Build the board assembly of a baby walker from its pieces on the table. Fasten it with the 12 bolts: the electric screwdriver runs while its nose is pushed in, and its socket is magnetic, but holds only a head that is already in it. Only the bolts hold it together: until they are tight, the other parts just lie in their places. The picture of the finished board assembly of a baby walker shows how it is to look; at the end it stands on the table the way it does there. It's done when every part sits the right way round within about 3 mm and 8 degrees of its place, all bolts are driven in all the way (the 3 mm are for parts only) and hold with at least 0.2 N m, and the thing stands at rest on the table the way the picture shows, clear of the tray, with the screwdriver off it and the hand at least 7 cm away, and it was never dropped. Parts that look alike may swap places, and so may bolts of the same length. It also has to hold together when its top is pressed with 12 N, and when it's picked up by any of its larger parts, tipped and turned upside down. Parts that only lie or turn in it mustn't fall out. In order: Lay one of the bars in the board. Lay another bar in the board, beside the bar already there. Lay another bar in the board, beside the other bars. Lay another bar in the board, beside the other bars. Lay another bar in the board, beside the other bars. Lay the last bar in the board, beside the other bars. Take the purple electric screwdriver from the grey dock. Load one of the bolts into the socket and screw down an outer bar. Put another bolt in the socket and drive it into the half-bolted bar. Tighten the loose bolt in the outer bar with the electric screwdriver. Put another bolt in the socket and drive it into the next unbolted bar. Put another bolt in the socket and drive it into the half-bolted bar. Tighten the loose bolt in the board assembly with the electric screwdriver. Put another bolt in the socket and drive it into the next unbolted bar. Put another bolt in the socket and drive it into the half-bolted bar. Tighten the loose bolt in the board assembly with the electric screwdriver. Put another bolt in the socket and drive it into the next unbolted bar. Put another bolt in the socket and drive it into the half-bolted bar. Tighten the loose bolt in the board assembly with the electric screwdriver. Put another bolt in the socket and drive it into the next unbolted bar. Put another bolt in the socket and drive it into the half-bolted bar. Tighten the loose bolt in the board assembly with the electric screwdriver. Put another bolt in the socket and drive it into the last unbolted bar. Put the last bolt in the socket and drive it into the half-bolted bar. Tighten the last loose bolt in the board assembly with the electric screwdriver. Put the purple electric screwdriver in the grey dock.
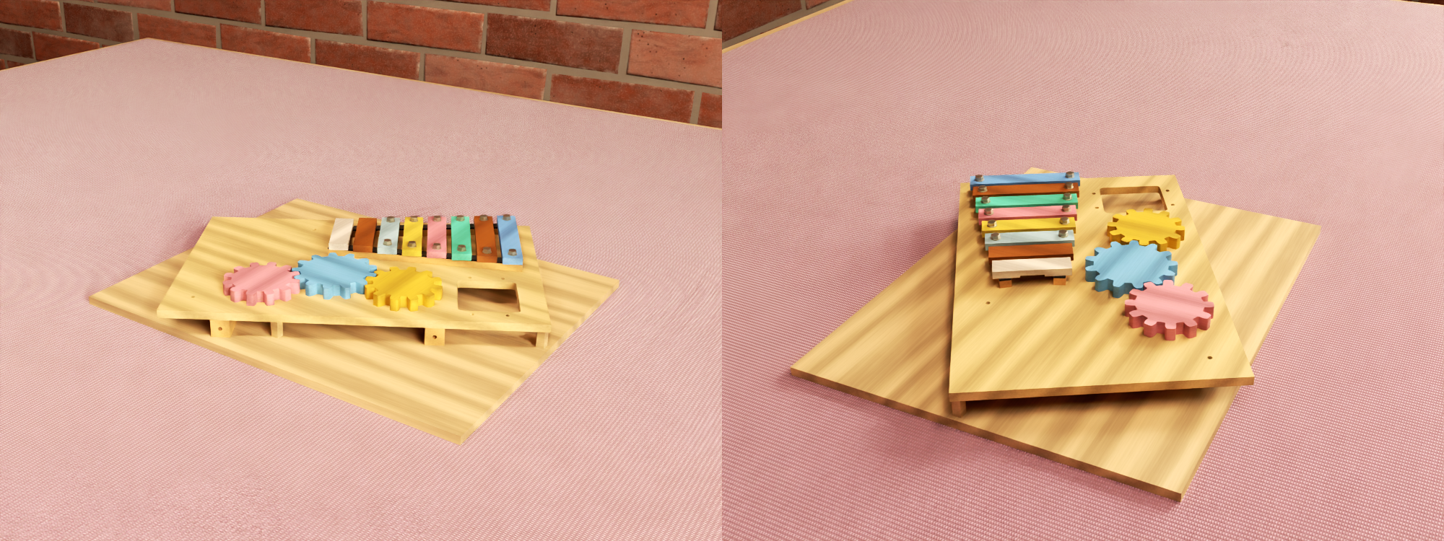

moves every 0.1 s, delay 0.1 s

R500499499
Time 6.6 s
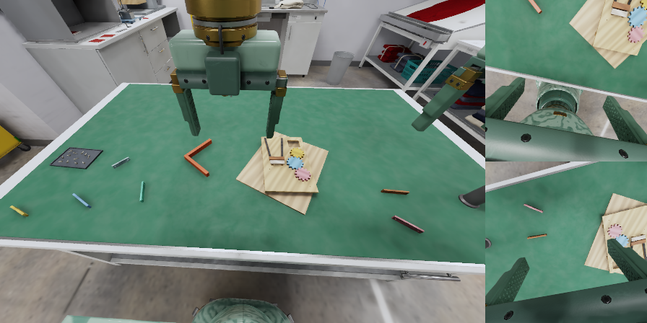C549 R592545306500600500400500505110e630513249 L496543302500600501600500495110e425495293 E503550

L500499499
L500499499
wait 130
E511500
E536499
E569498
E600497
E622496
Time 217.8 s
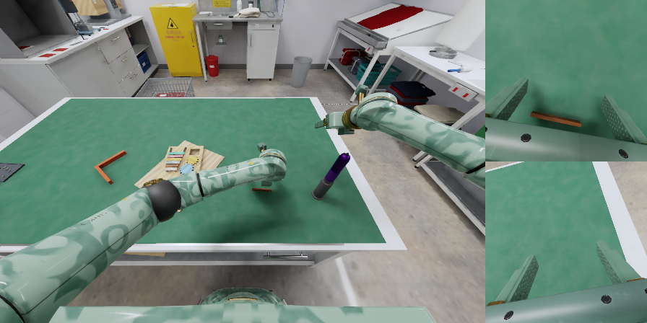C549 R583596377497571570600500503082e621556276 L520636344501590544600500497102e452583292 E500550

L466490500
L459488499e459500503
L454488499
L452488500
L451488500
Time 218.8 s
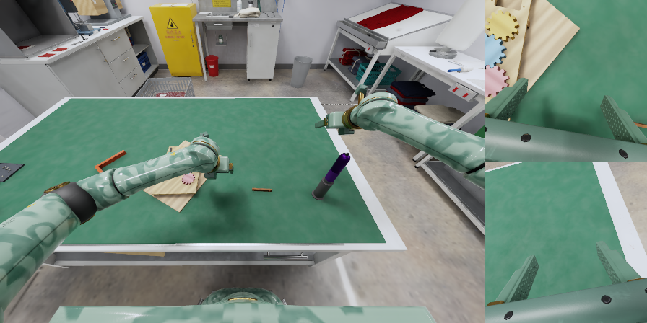C549 R583596377497571570600500503082e621556276 L473624343501589545600500497102e410579287 E500550

L448497497
L448497497
L450498498
L452499499
L453500499
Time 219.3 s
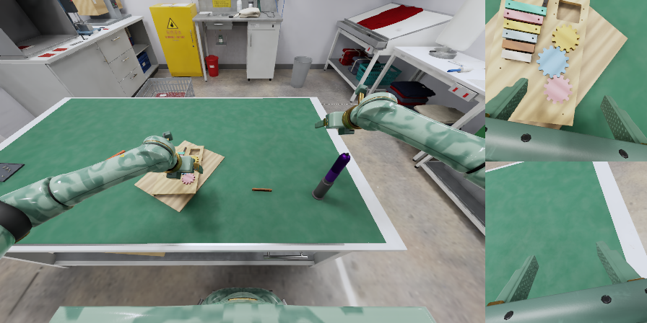C549 R583596377497571570600500503082e621556276 L442623342501589545600500497102e385572272 E500550

L455500499
L463500499
L473501499
L485500500
L495500500
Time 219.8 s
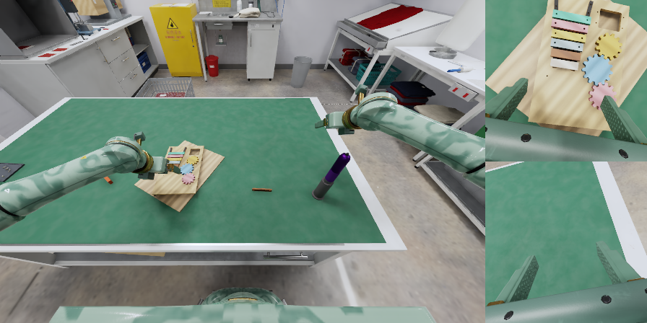C549 R583596377498571570600500503082e621556276 L425623342501590544600500497102e376567264 E500550

hold
hold
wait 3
B500505500
B500517502
B499529503
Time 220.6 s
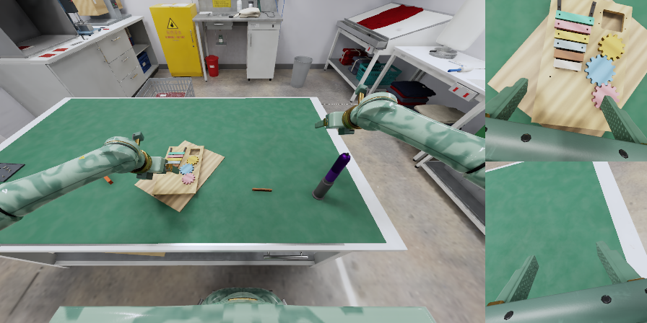C549 R582596377497571570600501503082e618556276 L424623342501590544600501497102e374567263 E500550

B499539504
B499543504
B499542504
B499535504
B499524502
